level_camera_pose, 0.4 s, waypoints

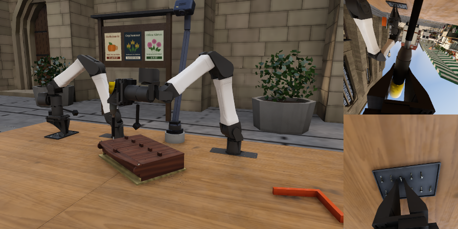R -568 353 1290, 1 100 0, -30 1 -95, 15. L -236 138 979, -84 -2 54, -54 -2 -84, 29. Camera 368, 0 19 98, 100 -1 0
R358588573501600500470501405015 L441535495416498554446498416029

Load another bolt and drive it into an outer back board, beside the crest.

R358588572501600500469500405011 L441535495416498554446498416024
